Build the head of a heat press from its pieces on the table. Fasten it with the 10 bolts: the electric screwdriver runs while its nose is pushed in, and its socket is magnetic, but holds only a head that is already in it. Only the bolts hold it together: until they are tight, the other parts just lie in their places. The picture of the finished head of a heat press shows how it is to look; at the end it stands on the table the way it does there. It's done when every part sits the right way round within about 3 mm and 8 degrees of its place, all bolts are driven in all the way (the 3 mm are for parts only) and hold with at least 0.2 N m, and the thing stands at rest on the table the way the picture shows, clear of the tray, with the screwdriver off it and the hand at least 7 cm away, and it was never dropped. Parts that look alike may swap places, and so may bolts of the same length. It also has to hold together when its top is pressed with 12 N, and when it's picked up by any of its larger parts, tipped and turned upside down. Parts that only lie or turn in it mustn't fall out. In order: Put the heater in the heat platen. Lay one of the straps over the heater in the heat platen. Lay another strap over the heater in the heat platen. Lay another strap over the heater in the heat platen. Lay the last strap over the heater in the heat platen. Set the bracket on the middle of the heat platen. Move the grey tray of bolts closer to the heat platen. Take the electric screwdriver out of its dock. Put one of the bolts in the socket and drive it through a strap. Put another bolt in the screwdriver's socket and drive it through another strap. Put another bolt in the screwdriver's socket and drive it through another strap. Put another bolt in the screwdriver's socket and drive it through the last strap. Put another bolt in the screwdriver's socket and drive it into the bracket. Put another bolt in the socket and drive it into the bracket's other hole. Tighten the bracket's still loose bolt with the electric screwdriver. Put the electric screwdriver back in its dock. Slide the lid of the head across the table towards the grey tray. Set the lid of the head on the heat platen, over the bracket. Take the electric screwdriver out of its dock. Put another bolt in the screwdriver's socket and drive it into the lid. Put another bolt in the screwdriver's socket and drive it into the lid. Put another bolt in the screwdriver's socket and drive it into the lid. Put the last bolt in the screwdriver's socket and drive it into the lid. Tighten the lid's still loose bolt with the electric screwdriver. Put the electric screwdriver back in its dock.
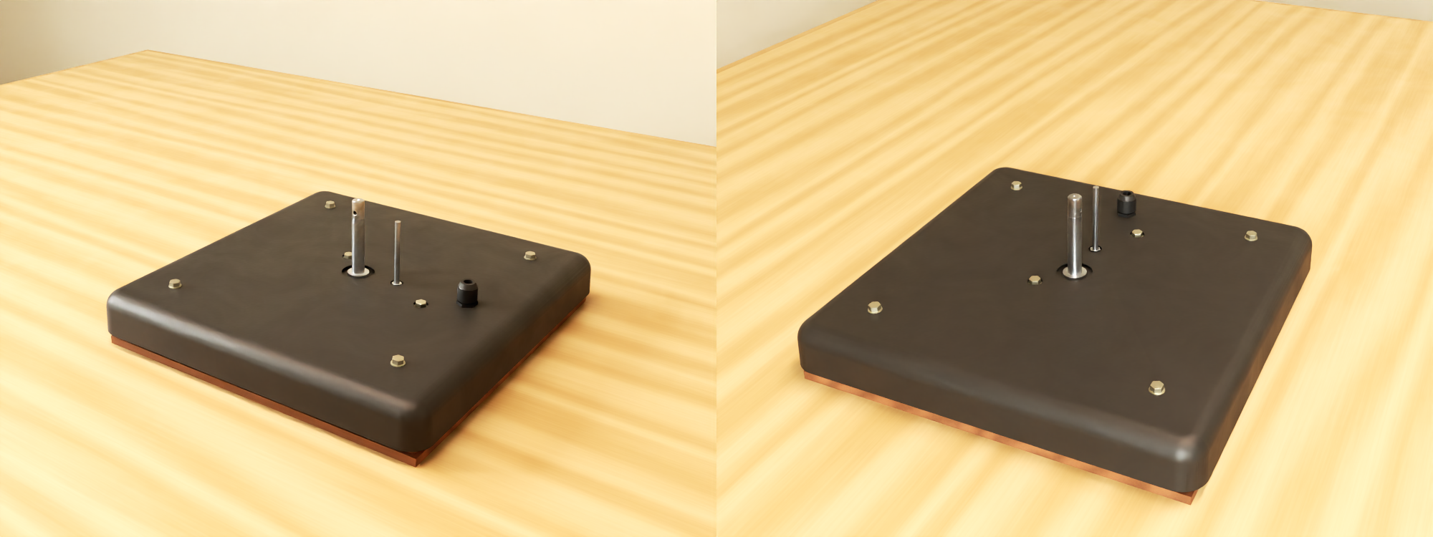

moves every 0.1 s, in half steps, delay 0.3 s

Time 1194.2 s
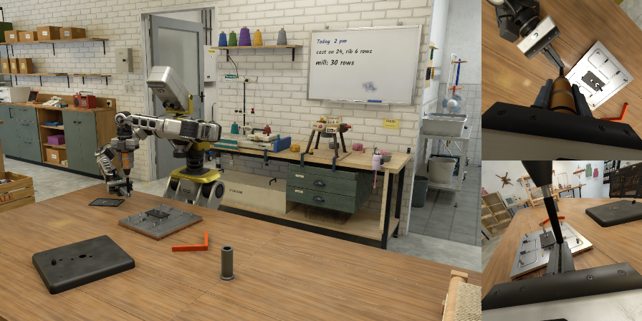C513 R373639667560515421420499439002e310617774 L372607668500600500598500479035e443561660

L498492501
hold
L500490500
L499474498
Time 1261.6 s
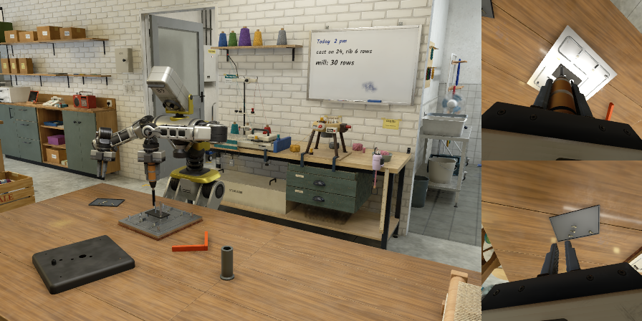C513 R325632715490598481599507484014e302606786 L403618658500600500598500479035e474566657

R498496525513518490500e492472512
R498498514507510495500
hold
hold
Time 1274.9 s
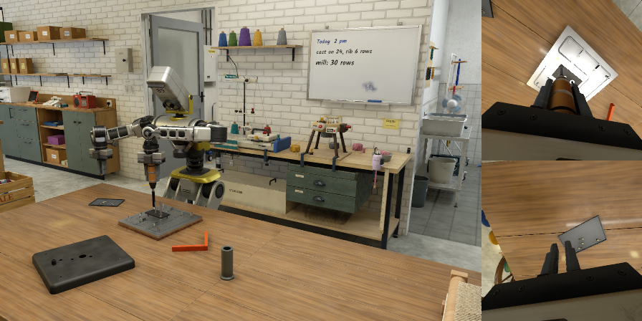C513 R323631725500600499592500461014e298596790 L402620658500600500598500479035e474567657

L502498499
L503498501
hold
L501500502
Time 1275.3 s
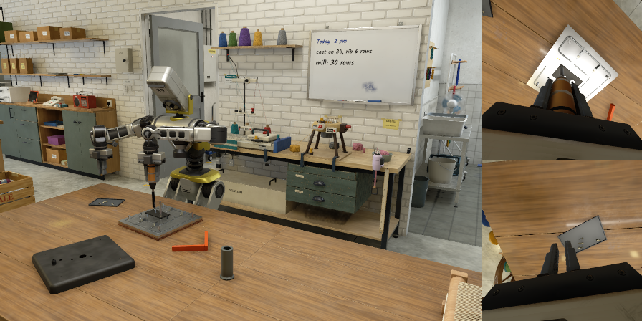C513 R323631725500600499592500461014e298596790 L402620658501600500598500479035e474567657

L499500503
L499498503
L496496502
hold
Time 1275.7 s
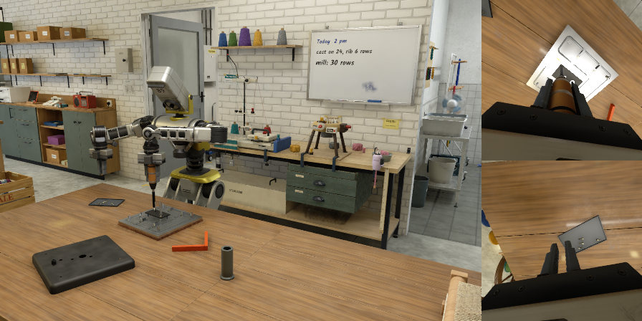C513 R323631725500600499592500461014e298596790 L403620658500600500598500479035e475567657

L497498499
L499500498
L501500497
L502500499
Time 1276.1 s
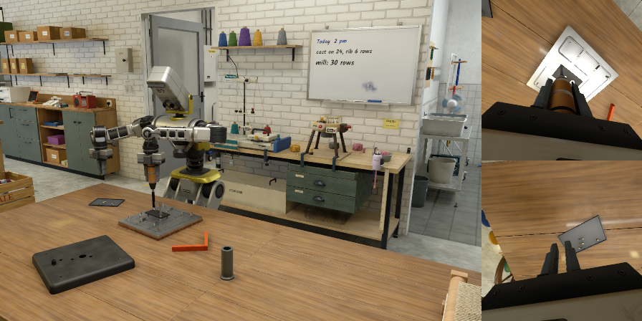C513 R323631725500600499592500461014e298596790 L402620658501600500598499479035e474567657

hold
L500500500
hold
hold
hold
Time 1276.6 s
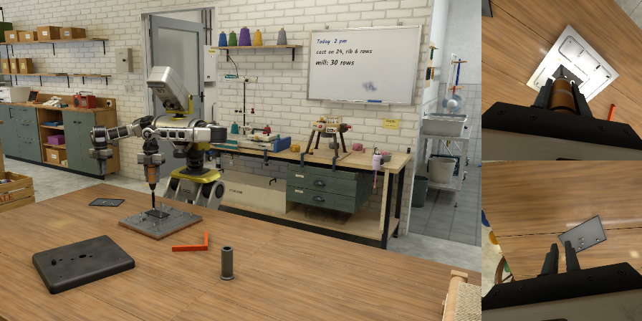C513 R323631725500600499592500461014e298596790 L402621658500600500598500479035e474567657

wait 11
L501500502
L501502502
L500504500
L500504500
hold
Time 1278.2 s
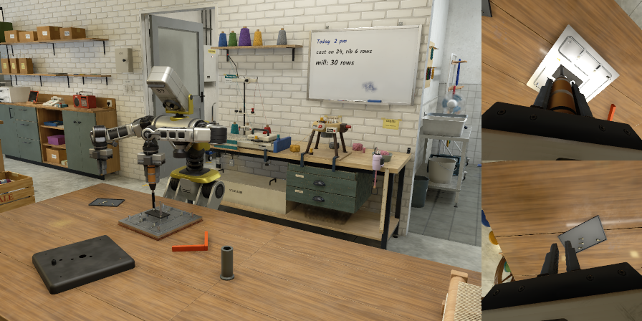C513 R323631725500600499592500461014e298596790 L402621658500600500598500479035e474568657

L499498498
hold
L501498497
L503498501
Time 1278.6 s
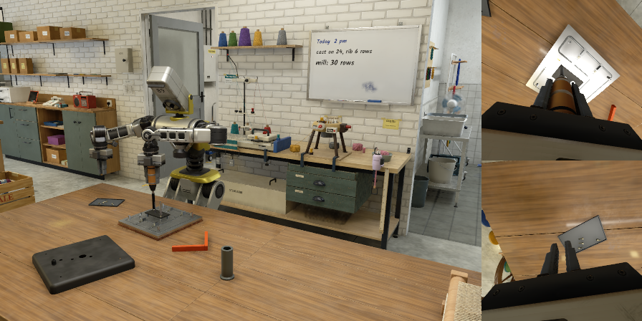C513 R323631725500600499592500461014e298596790 L402622658501600500598500479035e474568656

L503500503498500501500
L500498504
L497498503
L496498502
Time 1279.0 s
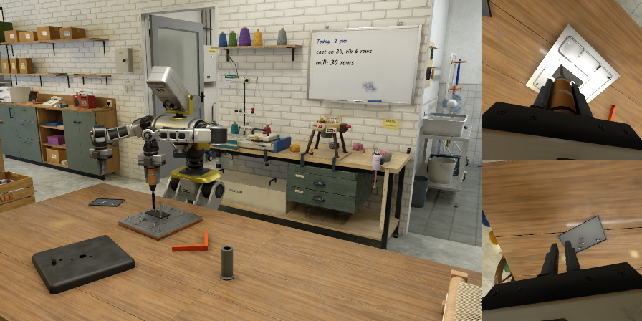C513 R323631725500600499592500461014e298596790 L402622658500600500598500479035e474568656

L496498500
L497498497
L499500494
L502500495e505494502
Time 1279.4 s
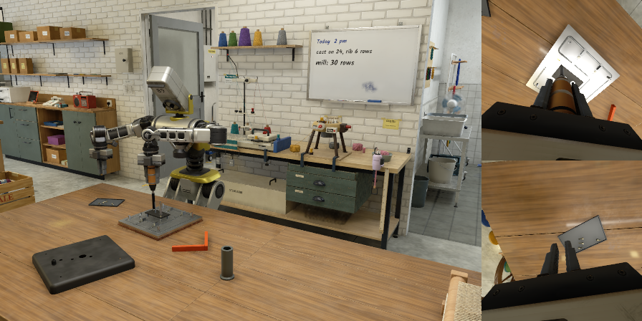C513 R323631725500600499592500461014e298596790 L402622658501600499598499479035e474568656

L504500498
L505500502
L503500503
L500498504
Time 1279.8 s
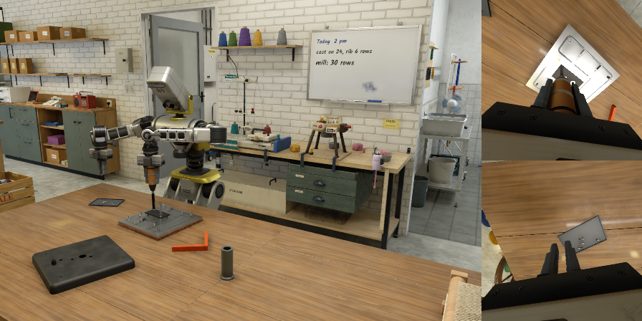C513 R323631725500600499592500461014e298596790 L402622658500600501598500479035e474567657

L497498503
L495498502
L494498501
L497500499
